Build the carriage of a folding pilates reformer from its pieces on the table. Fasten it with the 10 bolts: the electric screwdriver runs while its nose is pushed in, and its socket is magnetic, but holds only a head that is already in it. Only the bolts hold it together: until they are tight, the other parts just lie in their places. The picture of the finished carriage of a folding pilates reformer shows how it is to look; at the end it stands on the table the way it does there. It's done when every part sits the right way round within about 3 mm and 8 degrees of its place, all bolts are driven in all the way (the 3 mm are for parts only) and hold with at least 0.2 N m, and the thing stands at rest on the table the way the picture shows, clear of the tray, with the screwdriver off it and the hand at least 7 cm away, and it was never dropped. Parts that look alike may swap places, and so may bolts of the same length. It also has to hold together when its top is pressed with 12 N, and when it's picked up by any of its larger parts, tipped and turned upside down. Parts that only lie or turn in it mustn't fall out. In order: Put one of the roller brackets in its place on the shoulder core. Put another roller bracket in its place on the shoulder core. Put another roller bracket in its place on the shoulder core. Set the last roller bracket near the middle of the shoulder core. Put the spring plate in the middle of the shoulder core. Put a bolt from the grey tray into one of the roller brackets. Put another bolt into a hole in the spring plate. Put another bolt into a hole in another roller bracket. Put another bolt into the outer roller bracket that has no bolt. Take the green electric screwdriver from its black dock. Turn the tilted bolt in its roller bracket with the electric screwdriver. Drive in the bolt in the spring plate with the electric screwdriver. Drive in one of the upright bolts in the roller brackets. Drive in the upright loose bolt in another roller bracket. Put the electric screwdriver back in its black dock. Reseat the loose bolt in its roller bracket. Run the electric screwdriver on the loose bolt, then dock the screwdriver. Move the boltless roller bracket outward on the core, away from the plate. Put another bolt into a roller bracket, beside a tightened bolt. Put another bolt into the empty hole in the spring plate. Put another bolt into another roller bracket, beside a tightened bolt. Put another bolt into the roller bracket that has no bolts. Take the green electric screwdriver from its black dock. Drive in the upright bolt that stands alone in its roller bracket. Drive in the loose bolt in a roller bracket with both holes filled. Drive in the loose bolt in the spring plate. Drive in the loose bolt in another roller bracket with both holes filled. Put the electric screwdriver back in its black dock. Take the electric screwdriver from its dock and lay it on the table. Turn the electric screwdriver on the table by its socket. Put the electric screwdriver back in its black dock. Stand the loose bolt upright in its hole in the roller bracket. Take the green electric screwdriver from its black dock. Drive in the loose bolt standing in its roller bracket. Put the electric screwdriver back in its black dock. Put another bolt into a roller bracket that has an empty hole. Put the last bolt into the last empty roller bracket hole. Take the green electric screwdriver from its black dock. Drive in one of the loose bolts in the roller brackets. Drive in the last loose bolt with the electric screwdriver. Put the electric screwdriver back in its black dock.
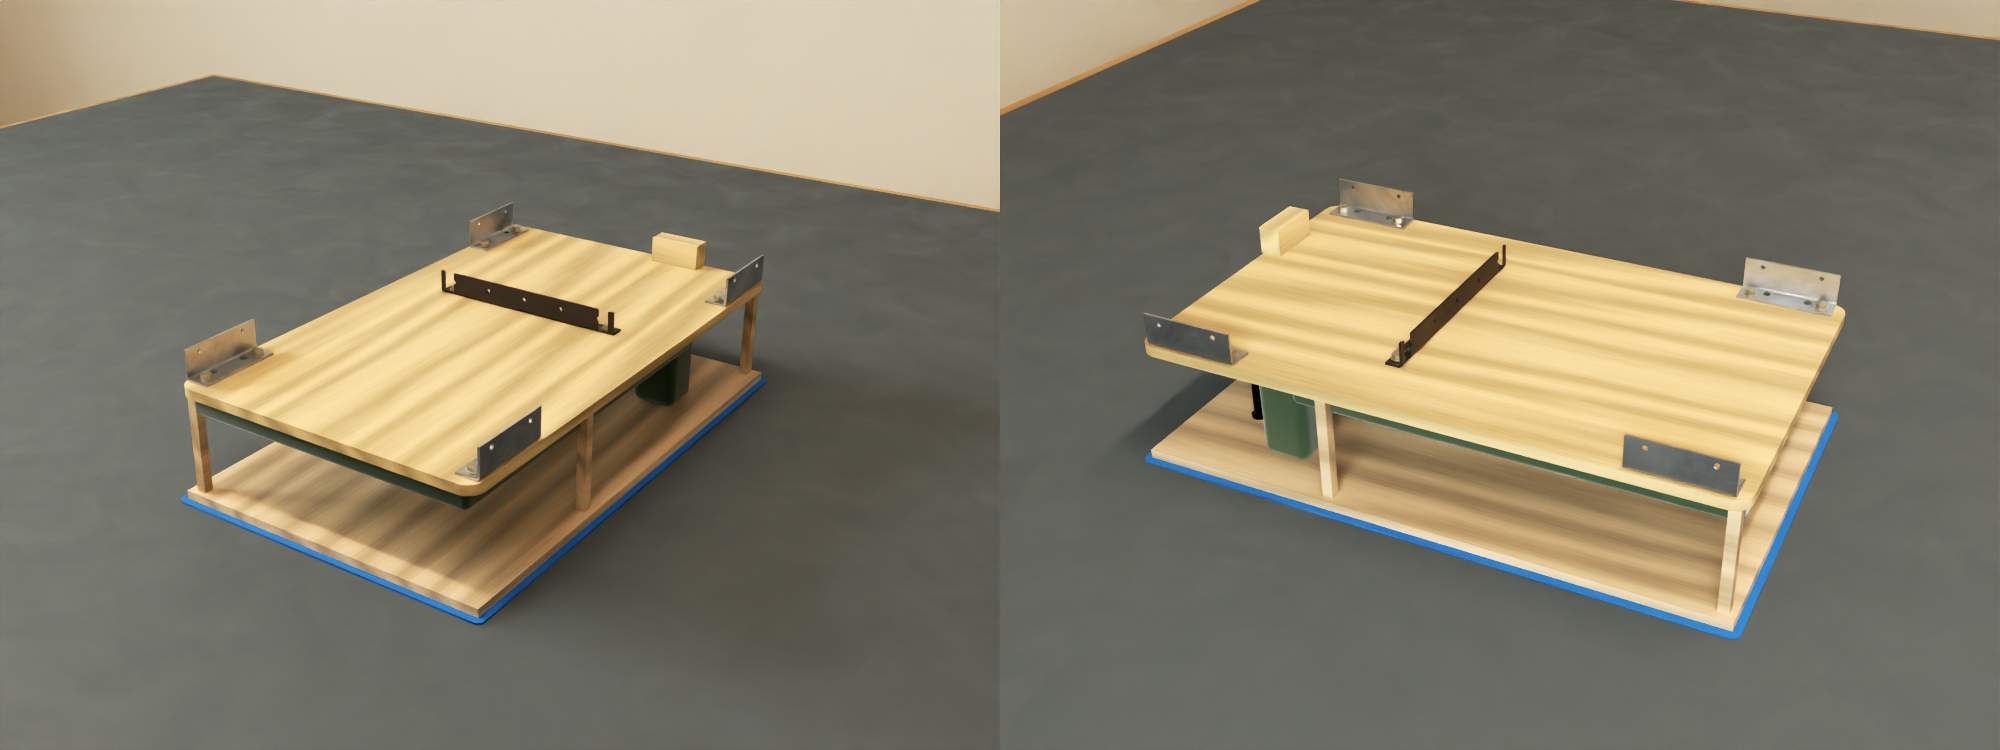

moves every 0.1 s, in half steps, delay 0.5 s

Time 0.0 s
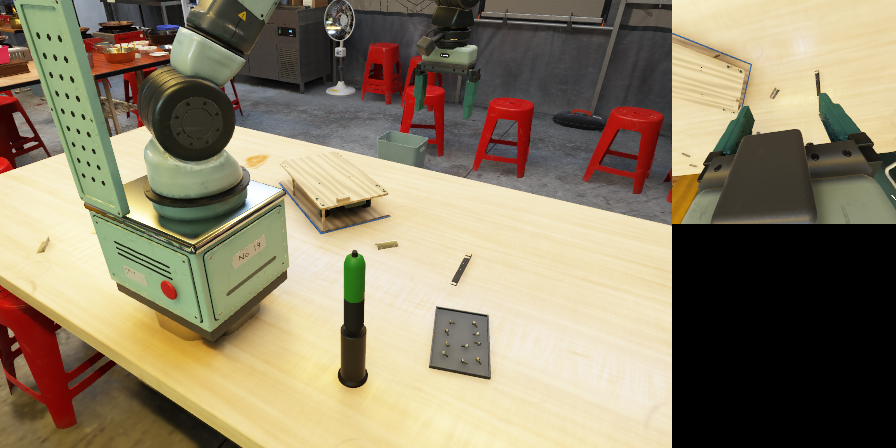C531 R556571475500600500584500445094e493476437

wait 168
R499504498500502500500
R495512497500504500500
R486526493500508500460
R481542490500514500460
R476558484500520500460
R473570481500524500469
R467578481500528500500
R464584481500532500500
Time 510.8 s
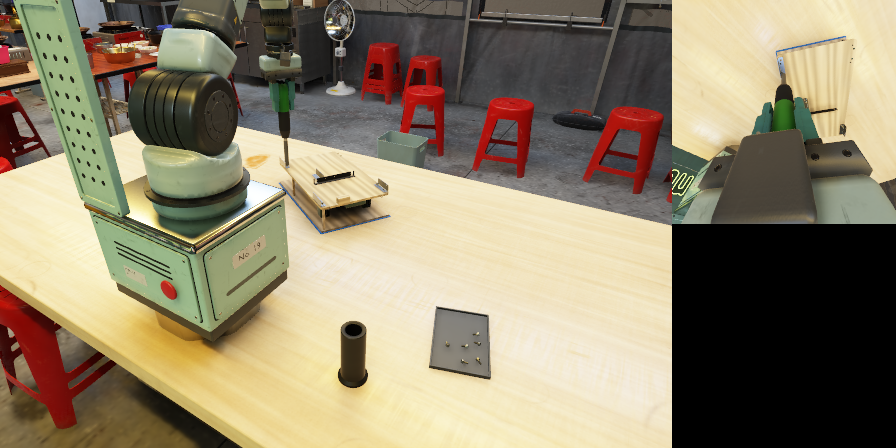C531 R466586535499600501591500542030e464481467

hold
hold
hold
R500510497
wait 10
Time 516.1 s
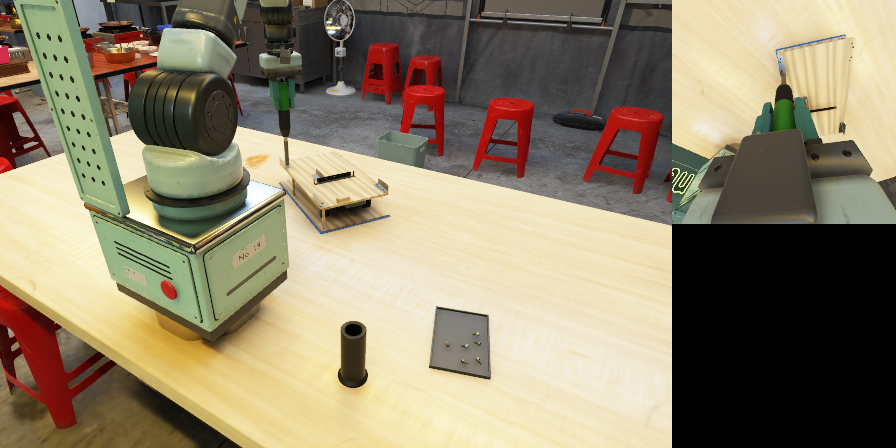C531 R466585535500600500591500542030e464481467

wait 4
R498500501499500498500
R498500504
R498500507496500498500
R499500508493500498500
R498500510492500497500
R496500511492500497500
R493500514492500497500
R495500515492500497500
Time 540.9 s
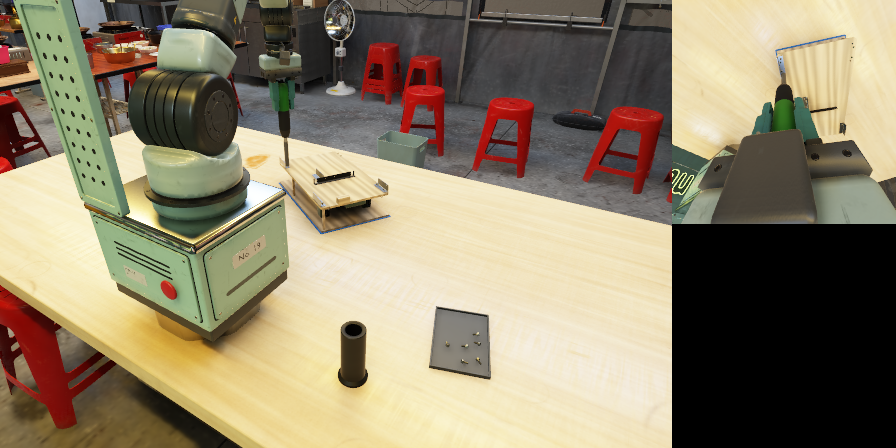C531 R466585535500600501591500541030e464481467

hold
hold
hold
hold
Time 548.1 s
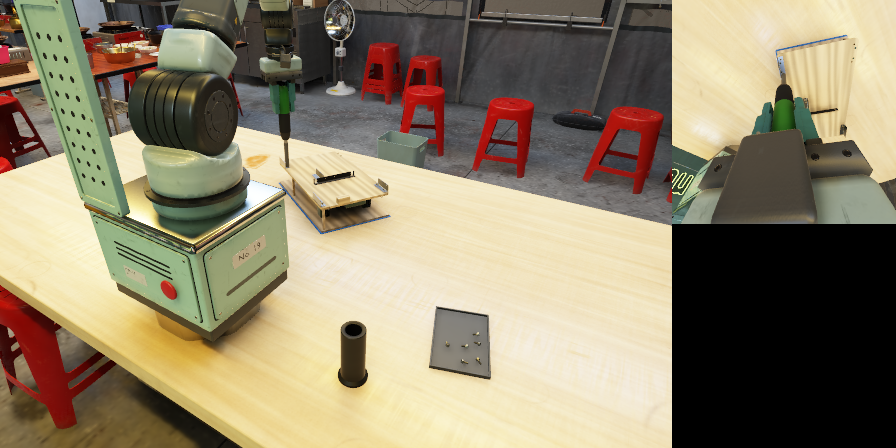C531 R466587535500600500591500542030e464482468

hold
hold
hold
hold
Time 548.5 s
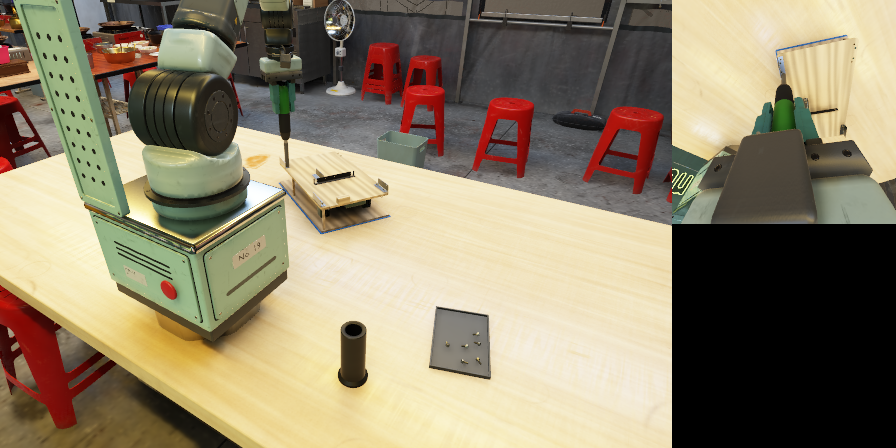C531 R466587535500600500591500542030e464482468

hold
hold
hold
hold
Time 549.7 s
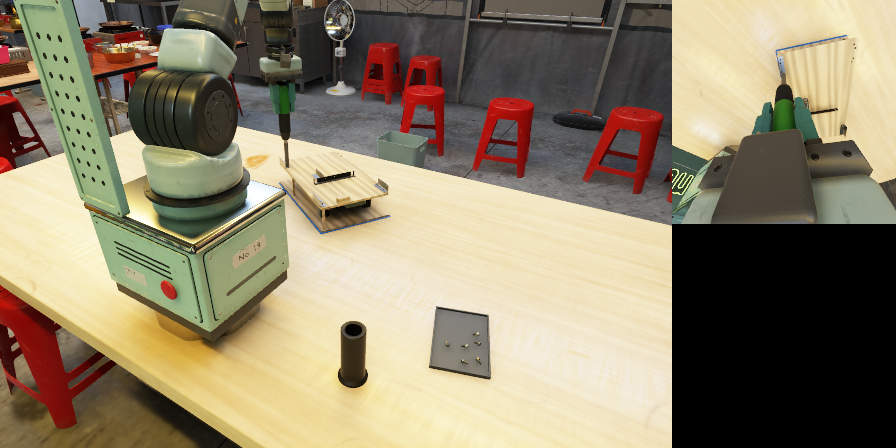C531 R466587535500600500591500542030e464482468

hold
hold
hold
hold
hold
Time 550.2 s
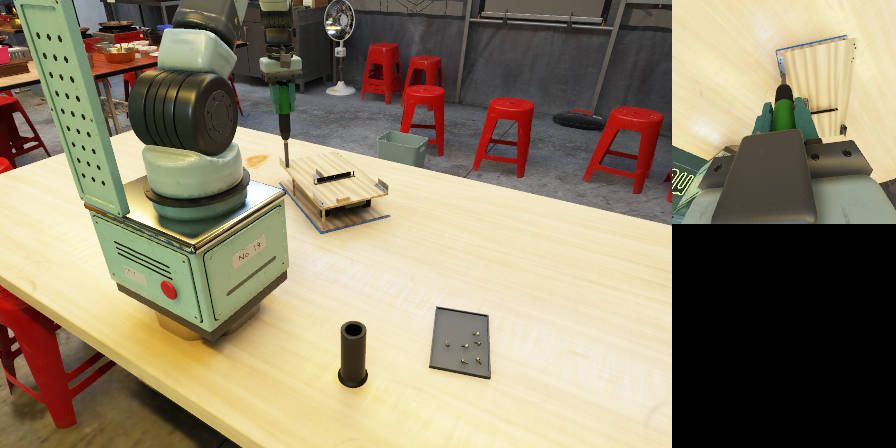C531 R466587535500600500591500542030e464482468

hold
hold
hold
hold
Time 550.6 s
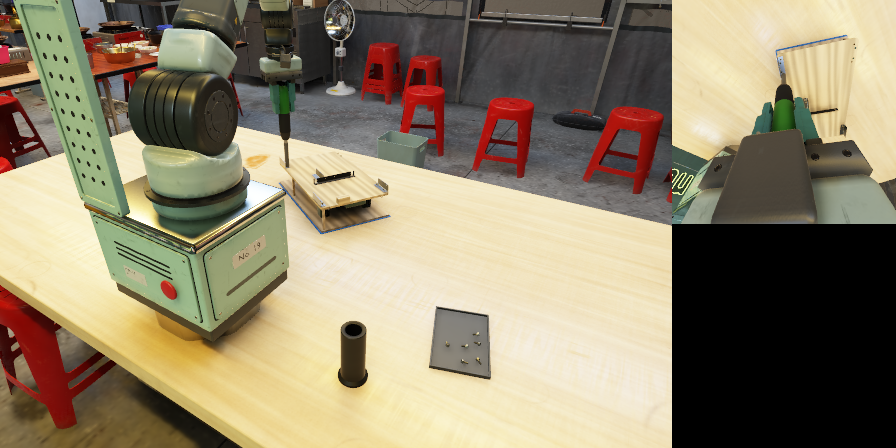C531 R466587535500600500591500542030e464482468

hold
hold
hold
hold
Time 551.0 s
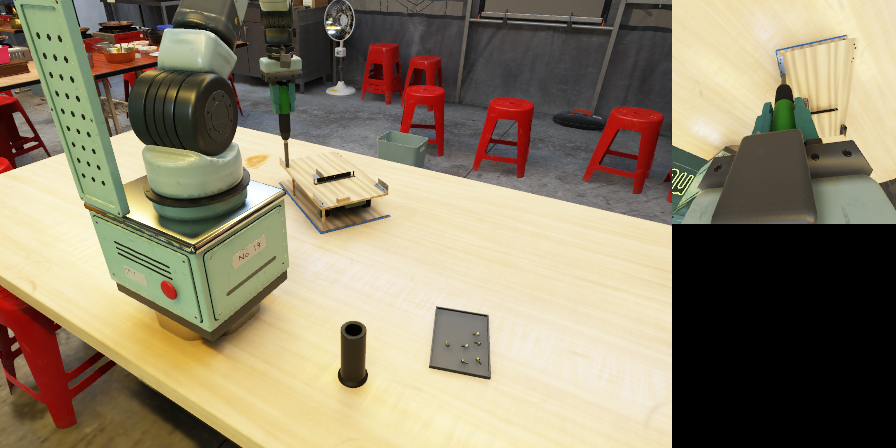C531 R466587535500600500591500542030e464482468

hold
R499504498
R500502500
R499498498
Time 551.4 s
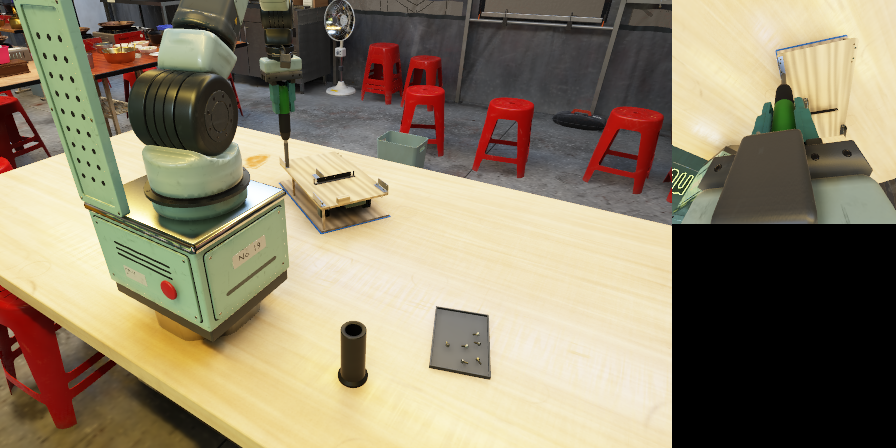C531 R466587535500600500591500542030e464482468

R499492498
R499484498
R501472502
R507462499
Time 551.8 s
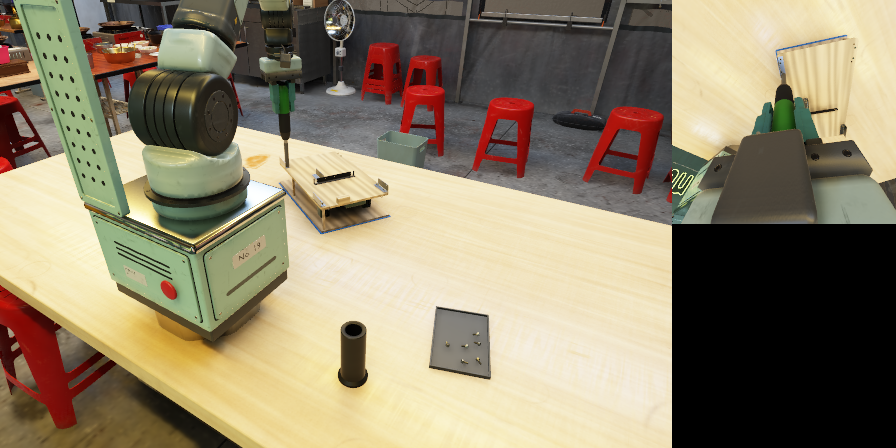C531 R466587535500600500591500542030e464482467

R517462496
R537470484
R559480473
R573492465
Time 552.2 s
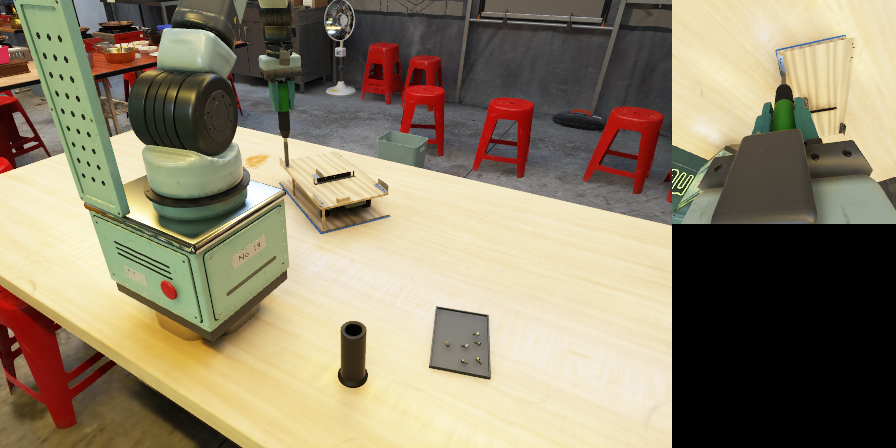C531 R466584535500600500591500542030e464481466

R582498460
R584498456
R585494452
R590494454
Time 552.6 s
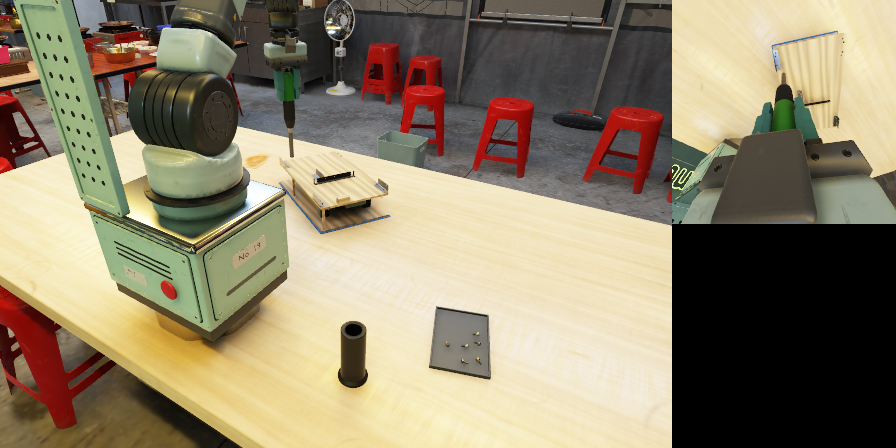C531 R473578532500600500591500542030e466478462

R595498457499500498500
R594500458
R589502456
R588502455
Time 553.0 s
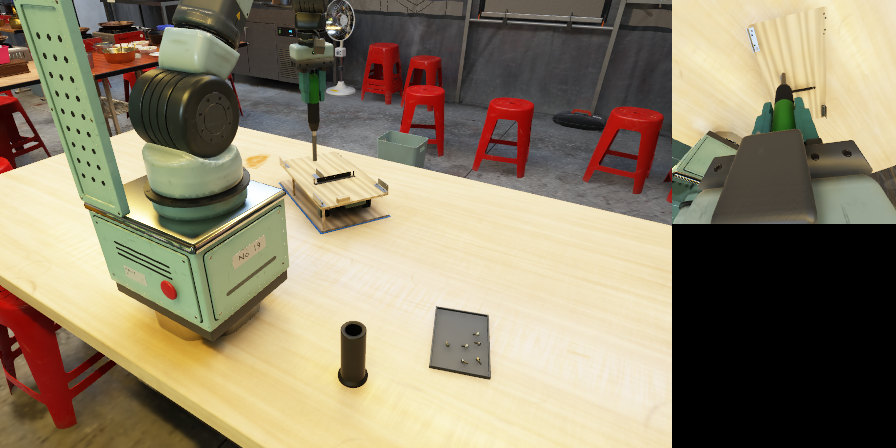C531 R490577523500600500591500542030e473476456

R584502456
R566504466
R547510475
R525512486
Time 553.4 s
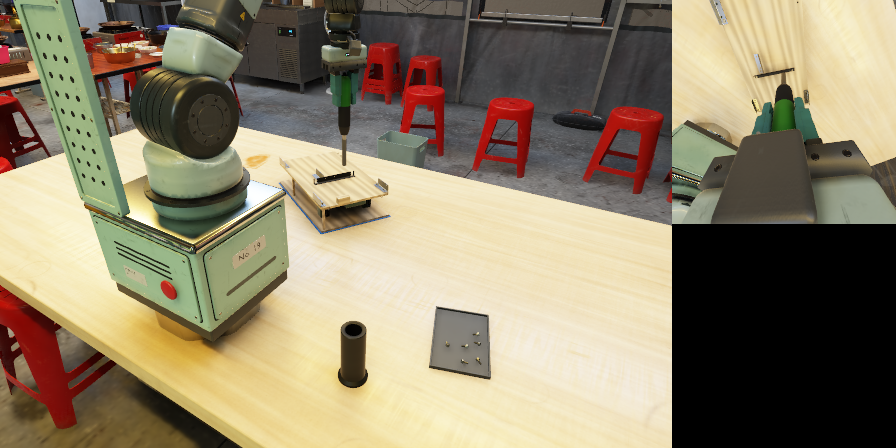C531 R510578514500600500591500542030e481476451

R509508495
R502504499
hold
hold
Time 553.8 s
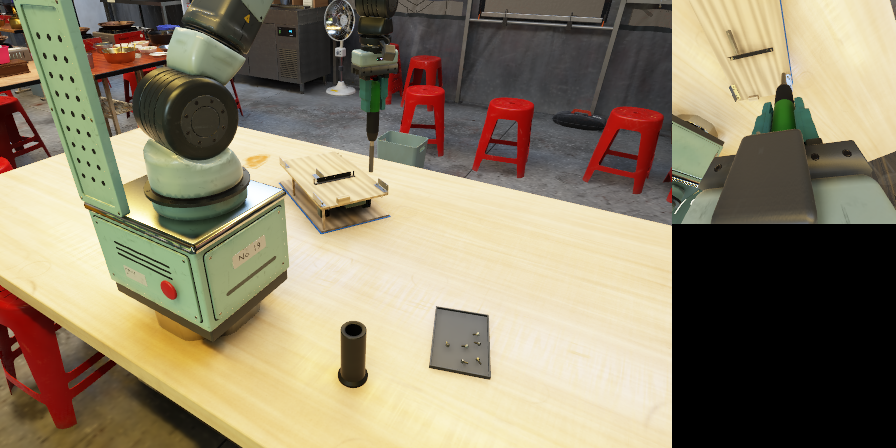C531 R524579507500600500591500542030e487478448

hold
hold
hold
hold
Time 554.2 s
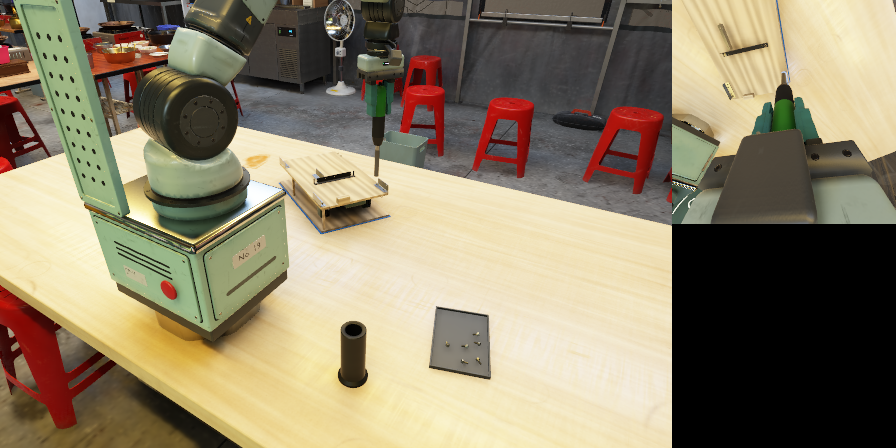C531 R525581506500600500591500542030e488478448

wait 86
R500502494
R501506492
R501512492
R499514496
R499514498
R498510501
R498506501
R498504501
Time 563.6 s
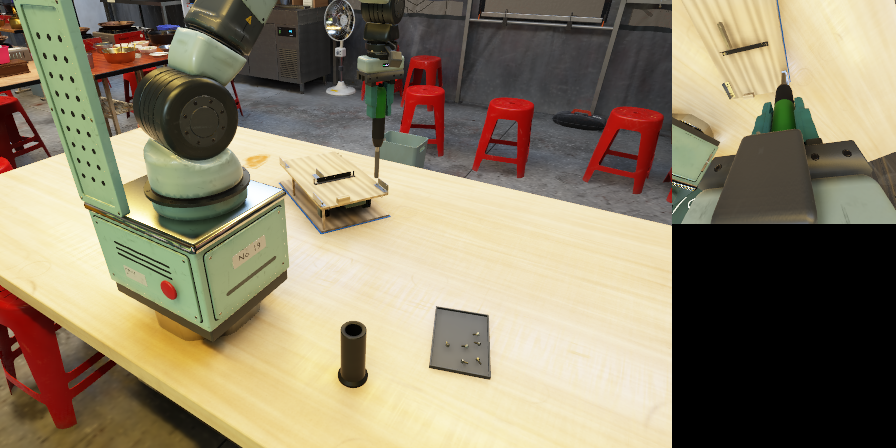C531 R525582505500600500591500542030e488478448

hold
hold
R499502498
hold
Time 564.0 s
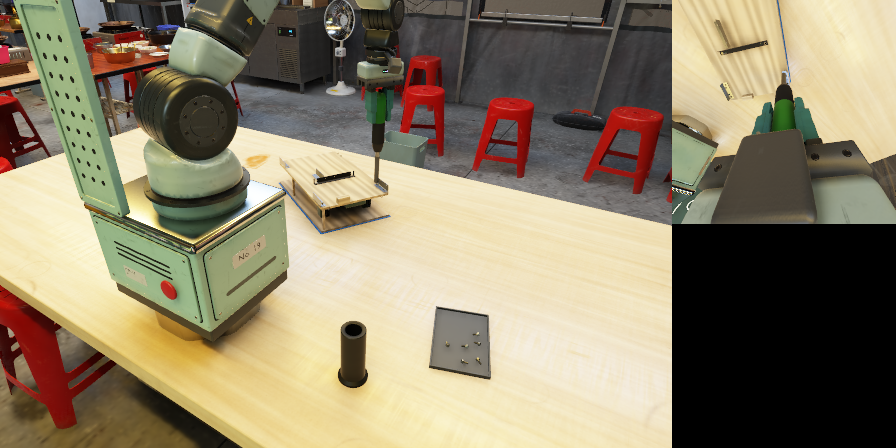C531 R525585505500600500591500542030e489479448

R499498498
R500494500
R503492500
hold
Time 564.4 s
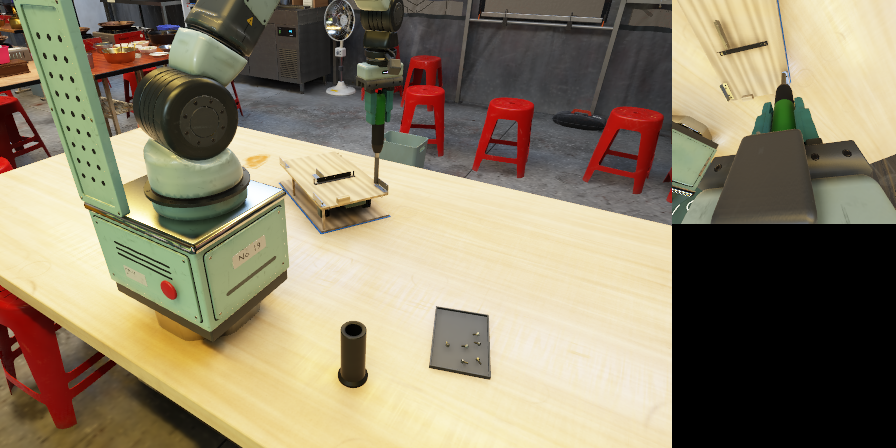C531 R525585505500600500591500542030e489479449

R504496499
R503496500
R503496500
hold
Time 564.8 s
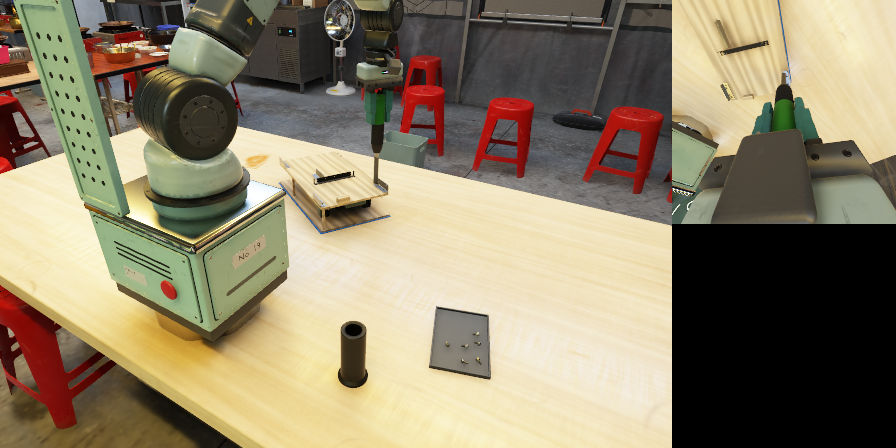C531 R525584505500600500591500542030e489479448

hold
hold
hold
hold
